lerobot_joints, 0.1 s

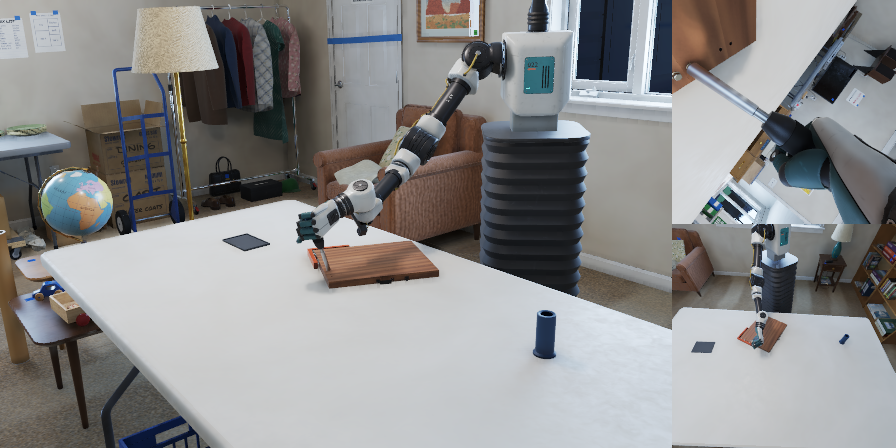R joints 26 32 33 -69 -22 17, 511 -688 140, 0 -97 -23, 98 5 -21, 0, tips 34 66 101, 20 38 68, 6 37 67, -10 34 62, -23 34 57. Torso joints 420. Base. Camera 2206 -255 692, -94 -17 -29, -17 98 -4
{"j1.pos": 26.3, "j2.pos": 32.2, "j3.pos": 32.7, "j4.pos": -69.2, "j5.pos": -22.0, "j6.pos": 17.2, "grip.pos": 0, "thumb_x.pos": 34.3, "thumb_y.pos": 65.9, "thumb_z.pos": 101.0, "index_x.pos": 19.9, "index_y.pos": 37.8, "index_z.pos": 67.8, "middle_x.pos": 5.5, "middle_y.pos": 37.1, "middle_z.pos": 67.4, "ring_x.pos": -9.6, "ring_y.pos": 33.9, "ring_z.pos": 61.6, "little_x.pos": -22.8, "little_y.pos": 34.0, "little_z.pos": 57.0, "t1.pos": 420.3, "forward.pos": 0.0, "left.pos": 0.0, "turn_left.pos": 0.0}

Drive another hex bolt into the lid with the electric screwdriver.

{"j1.pos": 32.2, "j2.pos": 31.2, "j3.pos": 26.2, "j4.pos": -61.2, "j5.pos": -20.1, "j6.pos": 5.4, "grip.pos": 0, "thumb_x.pos": 33.8, "thumb_y.pos": 67.4, "thumb_z.pos": 100.5, "index_x.pos": 21.3, "index_y.pos": 46.8, "index_z.pos": 56.8, "middle_x.pos": 6.0, "middle_y.pos": 45.2, "middle_z.pos": 57.4, "ring_x.pos": -9.5, "ring_y.pos": 43.0, "ring_z.pos": 50.8, "little_x.pos": -23.5, "little_y.pos": 42.2, "little_z.pos": 51.4, "t1.pos": 420.2, "forward.pos": 0.0, "left.pos": 0.1, "turn_left.pos": 0.0}
